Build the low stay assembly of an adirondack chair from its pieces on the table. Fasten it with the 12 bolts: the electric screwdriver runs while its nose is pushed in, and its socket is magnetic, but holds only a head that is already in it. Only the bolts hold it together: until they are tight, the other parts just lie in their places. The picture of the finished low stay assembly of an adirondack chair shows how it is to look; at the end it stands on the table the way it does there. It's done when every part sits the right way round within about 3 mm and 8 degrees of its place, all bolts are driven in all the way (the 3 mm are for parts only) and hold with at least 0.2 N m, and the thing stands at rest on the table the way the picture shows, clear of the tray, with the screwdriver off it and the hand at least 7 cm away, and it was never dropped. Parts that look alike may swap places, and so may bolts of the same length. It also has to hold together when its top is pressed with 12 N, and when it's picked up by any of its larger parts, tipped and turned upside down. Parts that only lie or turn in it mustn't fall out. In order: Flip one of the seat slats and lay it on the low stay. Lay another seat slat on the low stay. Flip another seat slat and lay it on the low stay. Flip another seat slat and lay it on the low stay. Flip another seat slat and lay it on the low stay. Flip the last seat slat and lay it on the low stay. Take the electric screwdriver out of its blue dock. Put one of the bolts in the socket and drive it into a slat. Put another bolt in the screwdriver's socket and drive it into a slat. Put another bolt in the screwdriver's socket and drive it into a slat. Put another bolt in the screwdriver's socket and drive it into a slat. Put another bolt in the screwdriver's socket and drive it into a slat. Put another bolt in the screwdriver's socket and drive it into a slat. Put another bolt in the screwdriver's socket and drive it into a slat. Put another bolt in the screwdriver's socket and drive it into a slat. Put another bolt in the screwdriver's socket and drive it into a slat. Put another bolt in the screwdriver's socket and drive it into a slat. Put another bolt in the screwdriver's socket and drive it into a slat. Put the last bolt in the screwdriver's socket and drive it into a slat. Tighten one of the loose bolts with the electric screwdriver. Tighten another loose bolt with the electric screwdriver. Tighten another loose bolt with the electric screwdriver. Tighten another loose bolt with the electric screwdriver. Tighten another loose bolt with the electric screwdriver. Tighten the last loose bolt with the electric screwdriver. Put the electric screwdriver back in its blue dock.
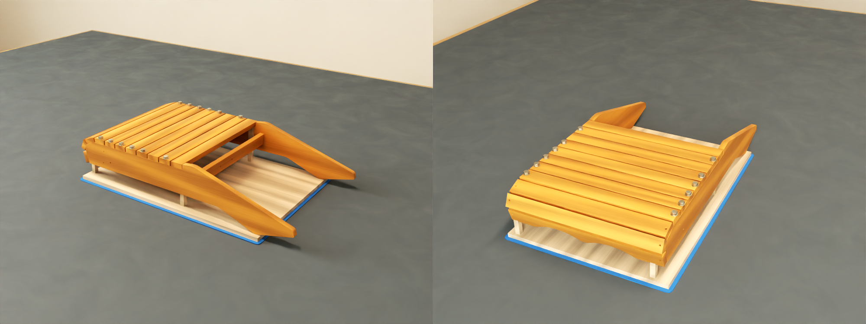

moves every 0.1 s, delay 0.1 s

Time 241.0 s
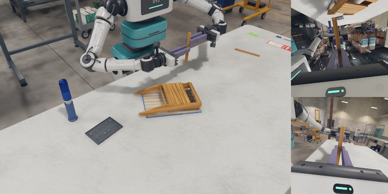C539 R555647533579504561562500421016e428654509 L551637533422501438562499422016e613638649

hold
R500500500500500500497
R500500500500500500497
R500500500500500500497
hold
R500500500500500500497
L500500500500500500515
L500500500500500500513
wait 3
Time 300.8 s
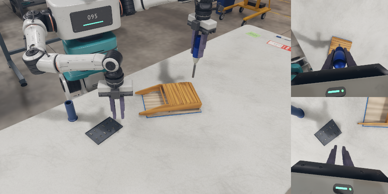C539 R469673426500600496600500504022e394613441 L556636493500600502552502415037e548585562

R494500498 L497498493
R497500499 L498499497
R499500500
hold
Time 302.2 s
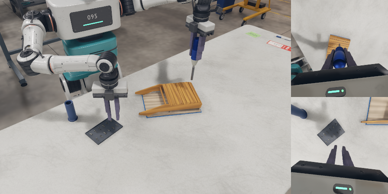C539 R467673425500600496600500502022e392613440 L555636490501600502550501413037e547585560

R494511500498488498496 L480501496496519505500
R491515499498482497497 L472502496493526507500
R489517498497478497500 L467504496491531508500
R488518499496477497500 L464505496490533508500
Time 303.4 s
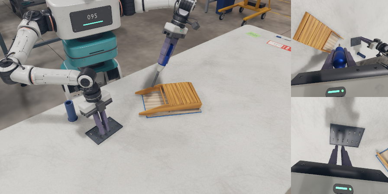C539 R455692425518598488565498576013e368622439 L514641482463589474436455438037e551599571

R496504499499495500497 L467504497481526501500
R498502499499497500500 L471503497482522501500
L477502497485518501500e500506504
L484501497489513500500
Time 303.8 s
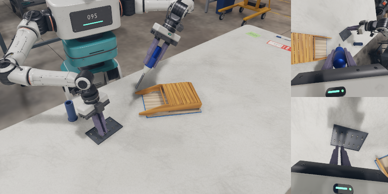C539 R454694424519597487559499581010e367622439 L501643480452581467421443476037e551603572

L490500498493508500500
L495499499496503500500
hold
hold
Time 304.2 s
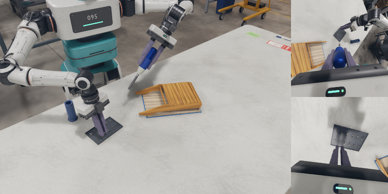C539 R454694424519597487559499581010e367623439 L496643478447577465419442494037e551604573

hold
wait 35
R500501501
R499506501500499500500
R498513501500498500500
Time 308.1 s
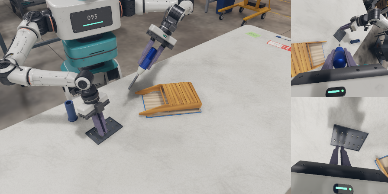C539 R454695425519597487559499581010e367623439 L496643478447577465419442493037e551604573

R497514500500498500500
R498510500500499500503
R500506499500500500503
R500504499500500500503
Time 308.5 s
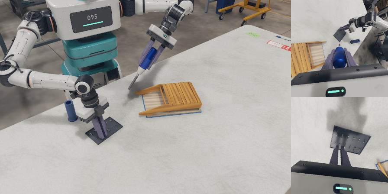C539 R453700425519597488557499582010e366625440 L496643478447577465419442493037e551604573

R500502500500500500503
R500501500500500500503
R500500500500500500495
R500500500
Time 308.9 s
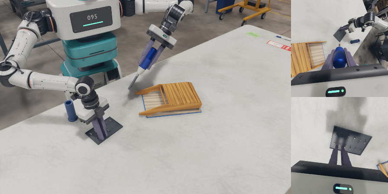C539 R453701424519597488557499582013e366625440 L496643478447577465419442493037e551604573

hold
R500500499
R499500499
R499500501
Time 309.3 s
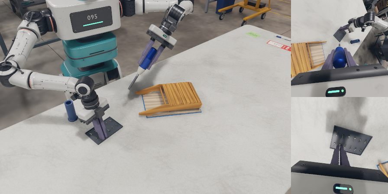C539 R453701424519597488557499582005e366625440 L496643478447577465419442493037e551604573

R498499501
hold
R499500500501500502500
R499501501502500504500
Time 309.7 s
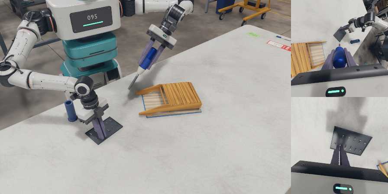C539 R452701424518598488557499582005e366625440 L496643478447577465419442493037e551604573

R500501501504500505500
R501501501505500506500
R500501501505500506500
R500501501504500506500
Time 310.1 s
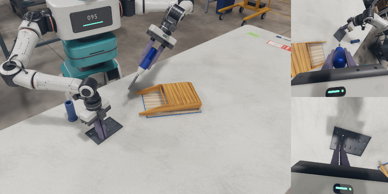C539 R452701425510599495557499582005e373625439 L496643478447577465419442493037e551604573

R500500500502500504500
R500500500
hold
hold
hold
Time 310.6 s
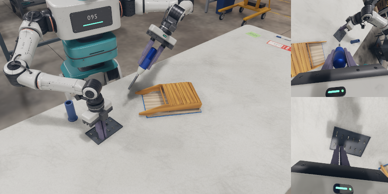C539 R452701425506600497557499582005e376625440 L496643478447577465419442493037e551604573

hold
hold
hold
R500500500500500500495
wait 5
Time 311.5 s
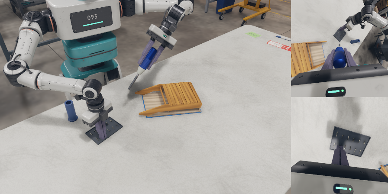C539 R452701425506600497557499582002e375625440 L496643478447577465419442493037e551604573

hold
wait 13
R500492501501501500500
R501482502501504499500
R505480508503513496500
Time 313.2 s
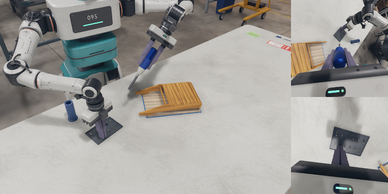C539 R452698425507600497560498580002e375623439 L496643478447577465419442493037e551604573

R510484517506523493500
R512488522509529492500
R513490523510532492500
R514490524511532493500
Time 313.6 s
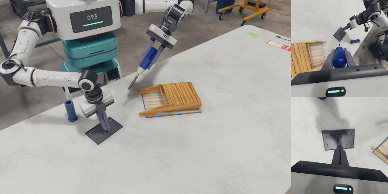C539 R457692433518598503586483549002e371624439 L496643478447577465419441493037e551604573

R514488524513532494500
R514488524514531494500
R513488523515531495500
R512487523516531496500
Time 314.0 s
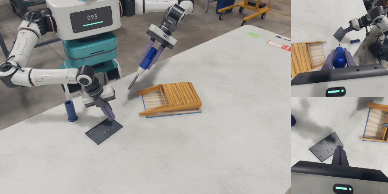C539 R463687442528595510596471506002e368626440 L496643478447577465419441493037e551604573

R513486524517530496500
R514487525518529497500
R513488525519529498500
R513488524520528498500
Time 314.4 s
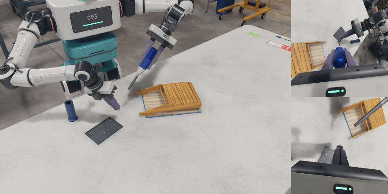C539 R469681454541589520582474450002e365630441 L496643478447577465419442493037e551604573

R512488523521527499500
R511488520519523500500
R509490517516519500500
R507493513512514500500
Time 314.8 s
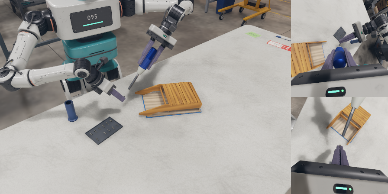C539 R473676463550582528558492419002e363634443 L496643478447577465419442493037e551604573

R505496509508509500500
R503498505505504500500
hold
hold
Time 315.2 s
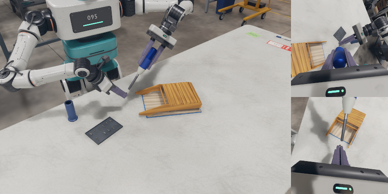C539 R475675465552580531551499414002e363635443 L496643478447577465419442493037e551604573

R500500500
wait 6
L498501501
L496505501
L495508500
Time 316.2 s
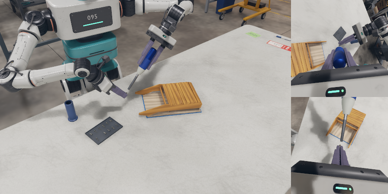C539 R475675465552580531552499414002e363635443 L496644478447577465419442493037e551604573

L495507499
L496505499
R499499500 L497504499
hold
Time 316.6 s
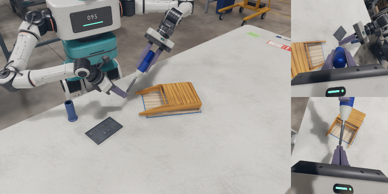C539 R475675465552580531552499414002e363635443 L494647478447577465419442493037e551605573

R500499500 L499501501
hold
L501500501
L501500499
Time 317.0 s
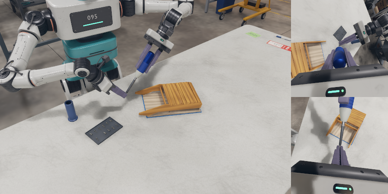C539 R474675465552580531552499414002e363635443 L493648478447577464419442493037e551606573

L501500498
L500499498
L499498499
R500499501500500499500 L498498500
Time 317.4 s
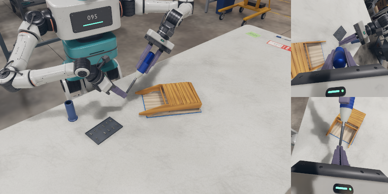C539 R475675465552580530552499414002e363635443 L494648477447577465419441493037e551606572

L498499501
L498500501502497502500
L499500500505493504500
L500501500511485507500
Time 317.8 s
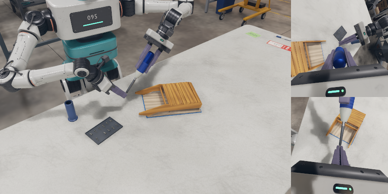C539 R474675465552580530552499414002e363635443 L493648478447577465421440487037e551606572

L500501500518476511500
L500500500522469513500
L500499500524466514500e500491498
L500499500525466514500
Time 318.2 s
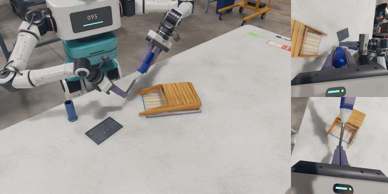C539 R475675465552580530552499414001e363635443 L493648478448578466444438445037e551605572

L500500500525465515500
L500501500524467514500
L500500500522470513500
L499500500516479509500
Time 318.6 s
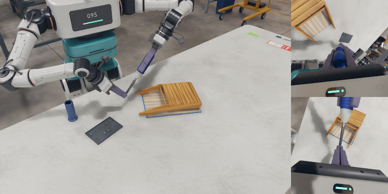C539 R474675465552580530552499414001e363634444 L492648479447579468501462407037e551602571

L499500501507491504500
hold
hold
hold
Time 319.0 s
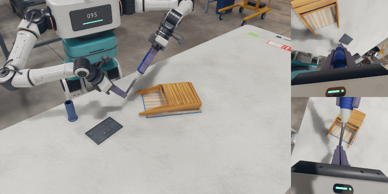C539 R474675465552580530552499414002e363633443 L492648479447579468510468406037e551601571

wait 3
R501500500500500500520
L500499501
L500498501501501500500
hold
hold
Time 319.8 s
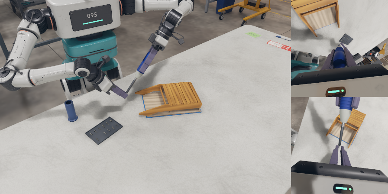C539 R475675465552580530552499414022e363633443 L492648479447579469509469405037e551601571

hold
hold
hold
hold
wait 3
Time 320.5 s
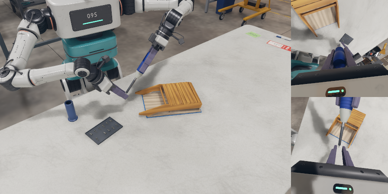C539 R475675465552580530552499414022e363633443 L492648479447579469509469405037e551601571

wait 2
R495499497499499500500 L502495502
R488497490496497500500 L507488506500501499500
R483499485490490500503 L513486510499504495500
R482507482483480500500 L520491513498509489500
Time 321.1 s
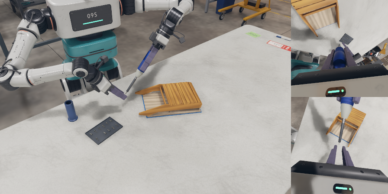C539 R471674462551581529555495417022e360632443 L494645481448580469507468405037e551600572

R484513481479474501496 L524497515497514485500
R484515480478472502500 L524501516497517483500
R484514480478471503491 L524502518498519483500
R483513479480470503500 L524500520500520483500
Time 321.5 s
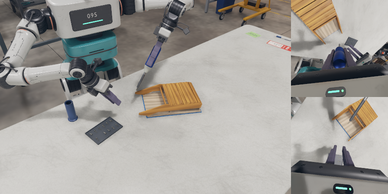C539 R464679454540589520582474449016e361628442 L505645488462589476478466408037e551598574

R483512478481469504500 L525499519500520483500
R482513478482469505500 L525499518501520483500e499491501
R483514479484468506497 L525500518502520484500
R482514479485467507500 L524500518503521485500
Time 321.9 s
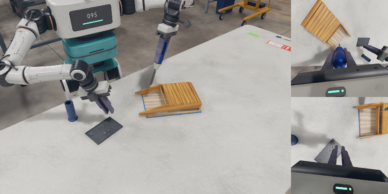C539 R457685445528596510596472500013e363625440 L517645496480597486444477420037e551595574

R482513479486467508500 L523499517504520486500
R483511480488468508500 L522498516505518487500
R485510481490471508497 L518500513505515490500
R487508484492475507500 L512503509504512493500
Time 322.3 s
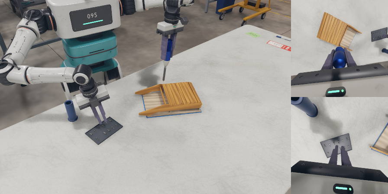C539 R450691436514599501586488550010e366623439 L527644503498600496420496440037e551593574

R489507488494480506500 L506505506502507496500
R493505492496486504500 L502506503501503498500
R497502495498493503500 L500504501
R499501498 L500501500
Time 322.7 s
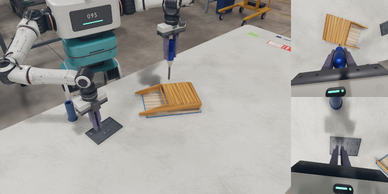C539 R446693432507600496570498571010e367622439 L530647505503600499415502447037e551594575

R500500500500499500500
hold
R500500500
hold
